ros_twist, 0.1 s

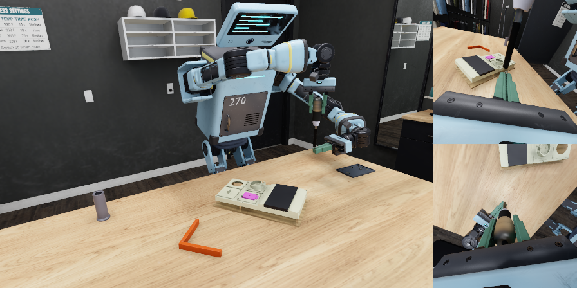R 500 66 1092, 0 0 -100, -75 -67 0, 34. L 501 80 922, -25 -95 -17, -97 26 -1, 2. Base. Camera 1203 -731 1294, -85 42 -31, 46 89 -5

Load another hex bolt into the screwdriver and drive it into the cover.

right_twist: {linear: {x: 0.000, y: 0.000, z: 0.000}, angular: {x: 0.00, y: 0.00, z: 0.00}}
right_gripper: {position: 0.000}
left_twist: {linear: {x: 0.015, y: -0.017, z: 0.020}, angular: {x: 0.00, y: 0.00, z: 0.00}}
left_gripper: {position: 0.000}
cmd_vel: {linear: {x: 0.000, y: 0.000}, angular: {z: 0.00}}
